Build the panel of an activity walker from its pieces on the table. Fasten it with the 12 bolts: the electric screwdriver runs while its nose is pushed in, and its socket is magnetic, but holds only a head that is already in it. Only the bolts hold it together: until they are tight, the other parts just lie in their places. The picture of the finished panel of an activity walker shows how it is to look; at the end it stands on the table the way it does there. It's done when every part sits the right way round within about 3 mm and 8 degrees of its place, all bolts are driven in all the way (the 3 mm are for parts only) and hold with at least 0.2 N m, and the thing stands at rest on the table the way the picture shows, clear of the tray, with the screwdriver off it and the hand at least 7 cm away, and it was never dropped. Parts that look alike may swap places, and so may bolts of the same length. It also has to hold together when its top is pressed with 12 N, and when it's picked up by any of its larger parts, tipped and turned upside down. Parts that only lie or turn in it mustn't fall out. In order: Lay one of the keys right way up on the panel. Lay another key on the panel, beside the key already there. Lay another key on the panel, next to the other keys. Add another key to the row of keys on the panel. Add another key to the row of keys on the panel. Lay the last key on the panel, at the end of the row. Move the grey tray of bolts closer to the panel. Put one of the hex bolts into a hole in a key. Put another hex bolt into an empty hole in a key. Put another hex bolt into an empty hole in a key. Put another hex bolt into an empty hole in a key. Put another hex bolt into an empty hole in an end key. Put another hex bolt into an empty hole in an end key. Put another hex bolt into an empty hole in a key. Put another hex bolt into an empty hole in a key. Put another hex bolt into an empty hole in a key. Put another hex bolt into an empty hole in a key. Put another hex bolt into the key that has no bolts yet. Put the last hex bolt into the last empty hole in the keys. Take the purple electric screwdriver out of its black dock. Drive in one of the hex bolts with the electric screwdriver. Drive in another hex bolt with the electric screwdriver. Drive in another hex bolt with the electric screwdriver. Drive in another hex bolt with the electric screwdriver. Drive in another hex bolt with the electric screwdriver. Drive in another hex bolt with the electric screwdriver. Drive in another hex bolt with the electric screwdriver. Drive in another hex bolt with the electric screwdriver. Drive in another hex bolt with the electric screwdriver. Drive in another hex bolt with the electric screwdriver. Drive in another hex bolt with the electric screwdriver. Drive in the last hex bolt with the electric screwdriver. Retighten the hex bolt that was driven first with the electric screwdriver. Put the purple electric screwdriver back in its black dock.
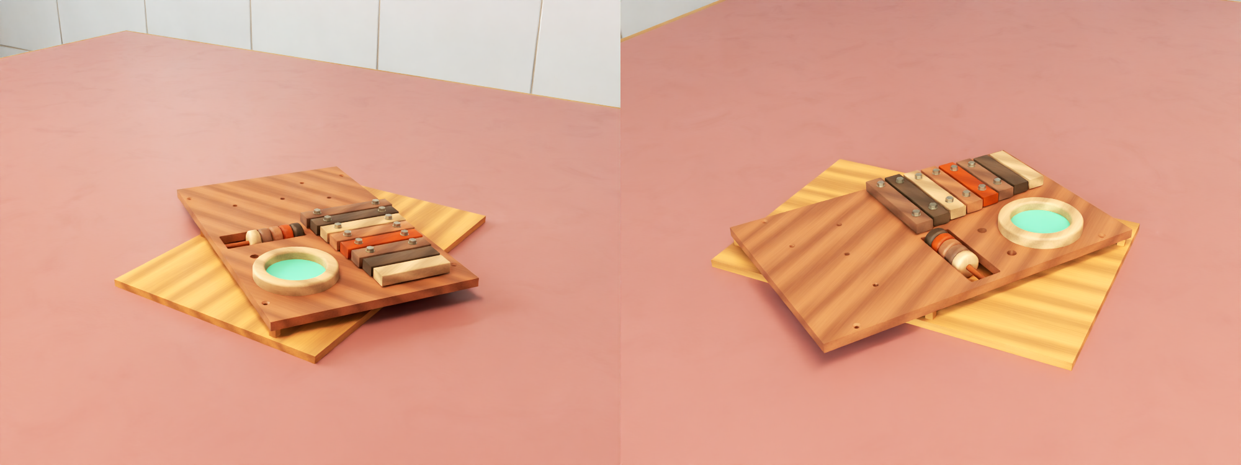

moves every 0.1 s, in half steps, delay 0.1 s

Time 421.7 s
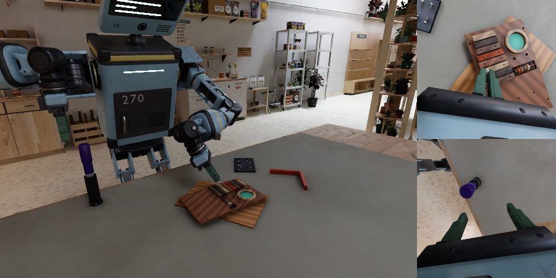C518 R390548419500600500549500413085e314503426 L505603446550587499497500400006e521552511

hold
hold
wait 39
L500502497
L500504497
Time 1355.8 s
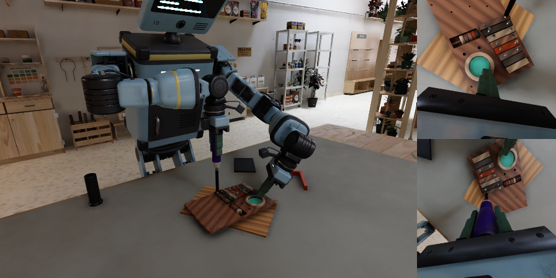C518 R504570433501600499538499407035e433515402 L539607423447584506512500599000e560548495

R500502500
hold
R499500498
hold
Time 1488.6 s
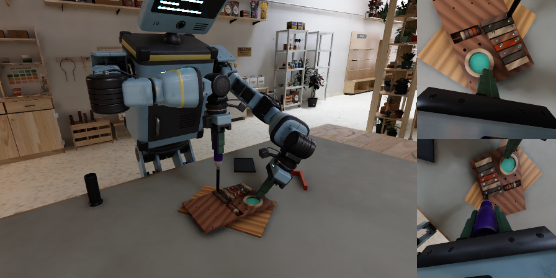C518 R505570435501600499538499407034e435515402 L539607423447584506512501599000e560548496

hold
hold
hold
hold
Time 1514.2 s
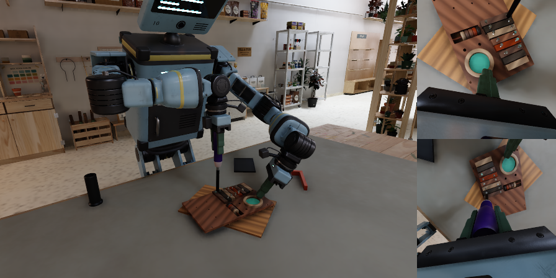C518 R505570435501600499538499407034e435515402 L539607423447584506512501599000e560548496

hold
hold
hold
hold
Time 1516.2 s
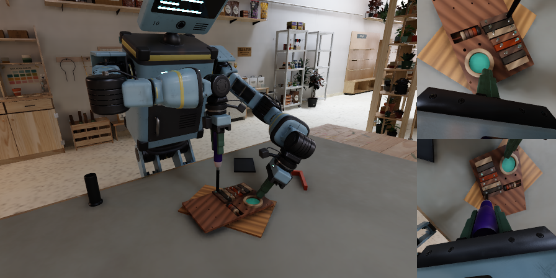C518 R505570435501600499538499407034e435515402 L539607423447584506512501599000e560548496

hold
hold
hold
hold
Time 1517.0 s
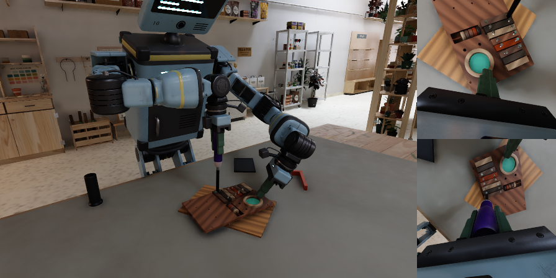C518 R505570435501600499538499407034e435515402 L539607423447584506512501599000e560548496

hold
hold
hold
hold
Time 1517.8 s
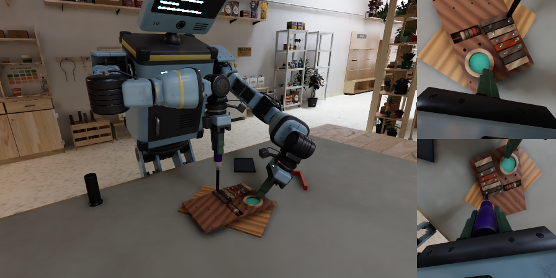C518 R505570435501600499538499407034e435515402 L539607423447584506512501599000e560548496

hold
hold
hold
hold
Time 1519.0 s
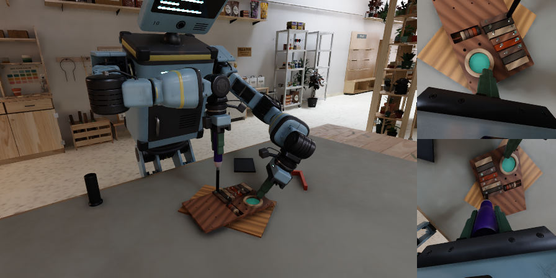C518 R505570435501600499538499407034e435515402 L539607423447584506512501599000e560548496

hold
hold
hold
hold
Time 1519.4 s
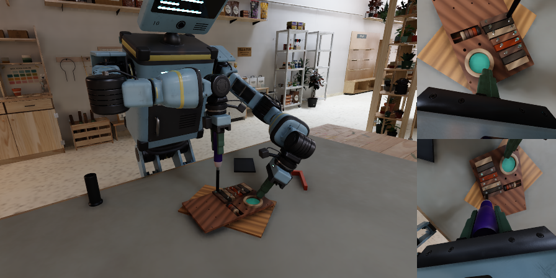C518 R505570435501600499538499407034e435515402 L539607423447584506512501599000e560548496

hold
hold
hold
hold
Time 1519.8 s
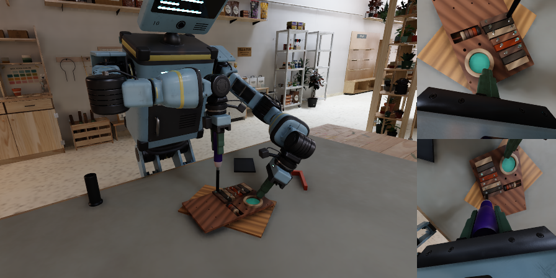C518 R505570435501600499538499407034e435515402 L539607423447584506512501599000e560548496

hold
hold
hold
hold
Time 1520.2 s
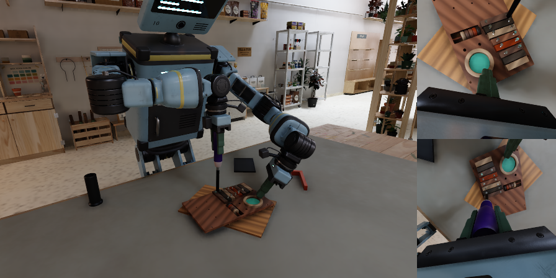C518 R505570435501600499538499407034e435515402 L539607423447584506512501599000e560548496

hold
hold
hold
hold
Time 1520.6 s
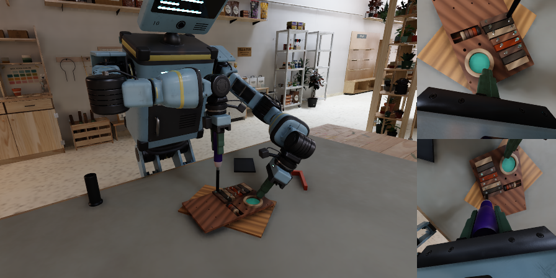C518 R505570435501600499538499407034e435515402 L539607423447584506512501599000e560548496

hold
hold
hold
hold
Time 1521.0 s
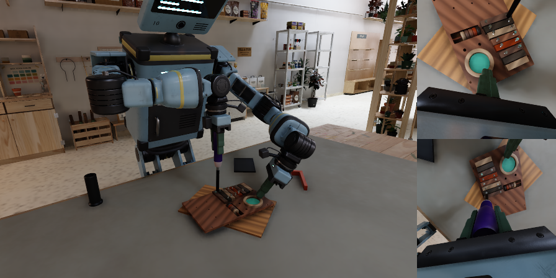C518 R505570435501600499538499407034e435515402 L539607423447584506512501599000e560548496

hold
hold
hold
hold
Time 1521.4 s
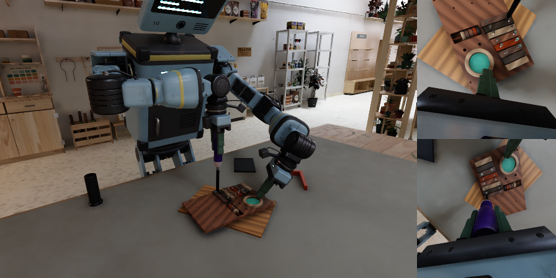C518 R505570435501600499538499407034e435515402 L539607423447584506512501599000e560548496

hold
hold
hold
hold
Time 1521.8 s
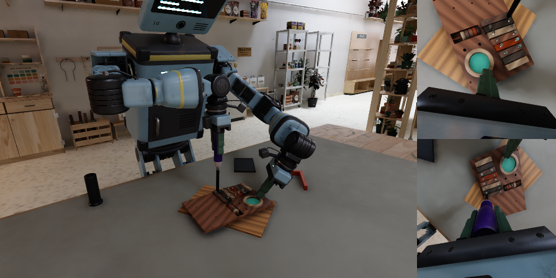C518 R505570435501600499538499407034e435515402 L539607423447584506512501599000e560548496

hold
hold
hold
hold
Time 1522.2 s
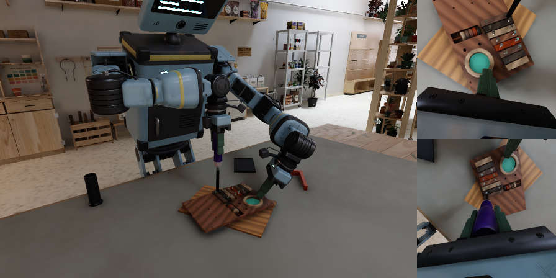C518 R505570435501600499538499407034e435515402 L539607423447584506512501599000e560548496

hold
hold
hold
hold
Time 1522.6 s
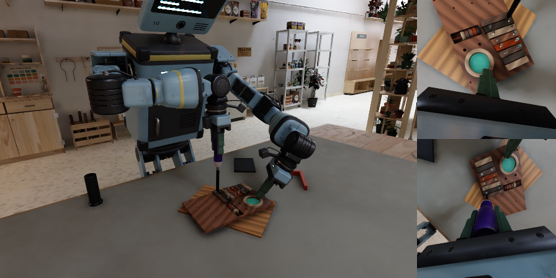C518 R505570435501600499538499407034e435515402 L539607423447584506512501599000e560548496

hold
hold
hold
hold
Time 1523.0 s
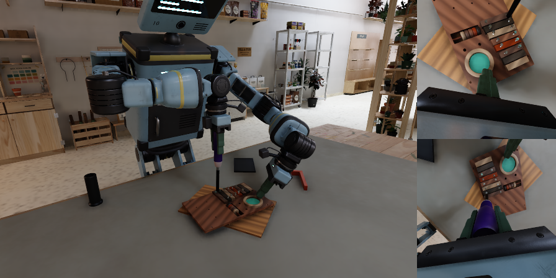C518 R505570435501600499538499407034e435515402 L539607423447584506512501599000e560548496

hold
hold
hold
hold
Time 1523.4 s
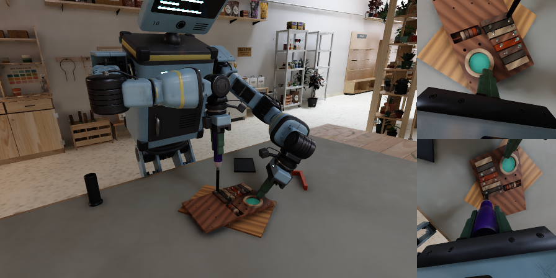C518 R505570435501600499538499407034e435515402 L539607423447584506512501599000e560548496

R502496499
R502492499
R502490499
R500492497502500499500
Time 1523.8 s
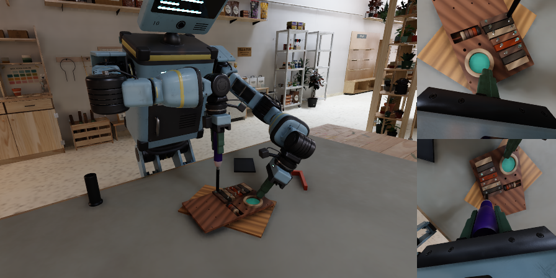C518 R505570435501600499538499407034e435515402 L539607423447584506512501599000e560548496

R496492495503500498500
R495494494503500498500
hold
hold
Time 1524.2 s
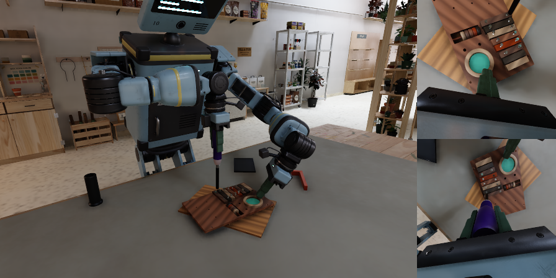C518 R505568434502600501538500407034e433514402 L539607423447584506512501599000e560548496

hold
R500498497
hold
hold
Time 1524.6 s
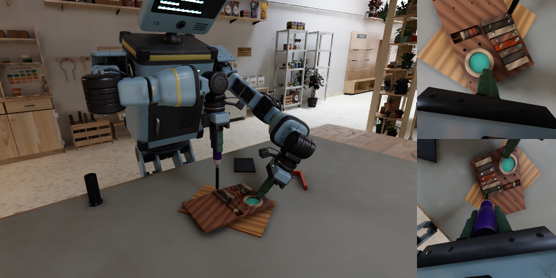C518 R504568434502600501538500407034e433514401 L539607423447584506512501599000e560548496

R502500499
hold
hold
hold
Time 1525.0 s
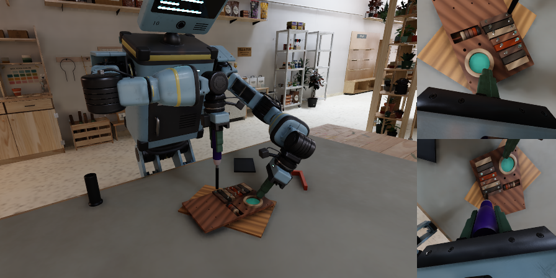C518 R504568434502600501538500407034e433514402 L539607423447584506512501599000e560548496

hold
hold
hold
hold
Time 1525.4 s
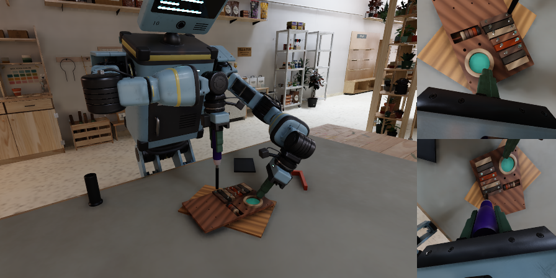C518 R504568434502600501538500407034e433514402 L539607423447584506512501599000e560548496

hold
hold
hold
hold
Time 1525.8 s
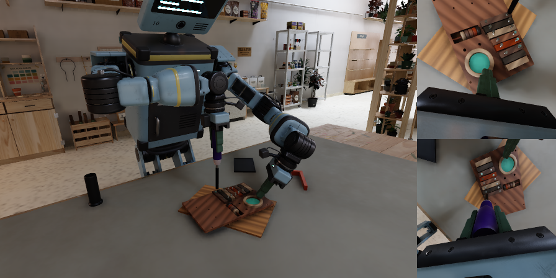C518 R504568434502600501538500407034e433514402 L539607423447584506512501599000e560548496

hold
hold
hold
hold
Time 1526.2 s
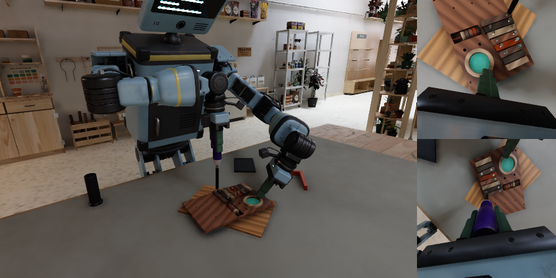C518 R504568434502600501538500407034e433514402 L539607423447584506512501599000e560548496

hold
hold
hold
hold
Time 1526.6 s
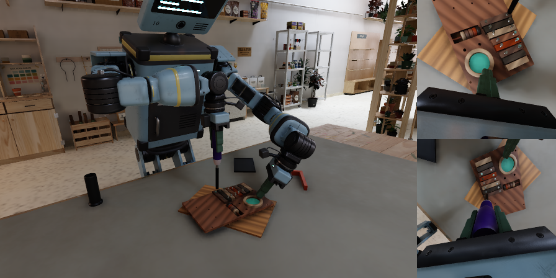C518 R504568434502600501538500407034e433514402 L539607423447584506512501599000e560548496

hold
hold
hold
hold
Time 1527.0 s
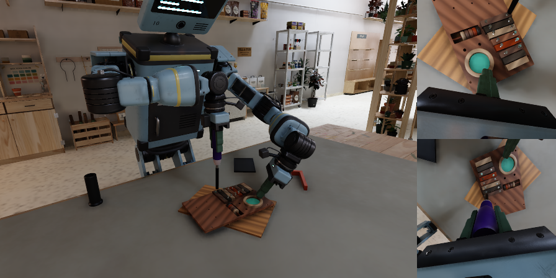C518 R504568434502600501538500407034e433514402 L539607423447584506512501599000e560548496

hold
hold
hold
hold
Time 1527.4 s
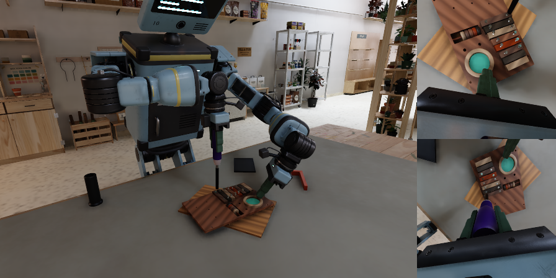C518 R504568434502600501538500407034e433514402 L539607423447584506512501599000e560548496

hold
hold
hold
hold
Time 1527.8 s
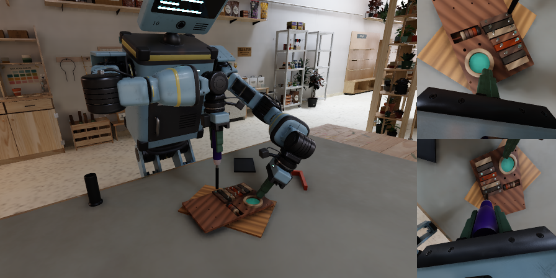C518 R504568434502600501538500407034e433514402 L539607423447584506512501599000e560548496

hold
hold
hold
hold
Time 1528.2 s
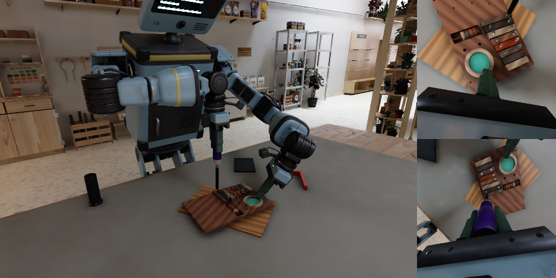C518 R504568434502600501538500407034e433514402 L539607423447584506512501599000e560548496

hold
hold
hold
hold
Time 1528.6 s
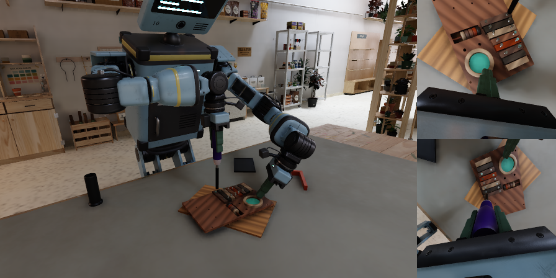C518 R504568434502600501538500407034e433514402 L539607423447584506512501599000e560548496

hold
hold
hold
hold
